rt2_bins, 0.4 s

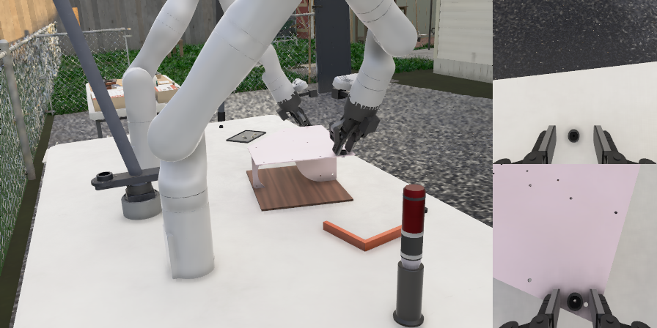R 493 -177 154, -9 48 -87, 98 18 0, 32. L 598 266 74, 50 -7 -86, -13 -99 1, 40. Camera -79 -1207 510, 28 91 -32, 95 -31 -6

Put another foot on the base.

0 128 128 135 128 128 128 160 128 128 128 128 128 128 134
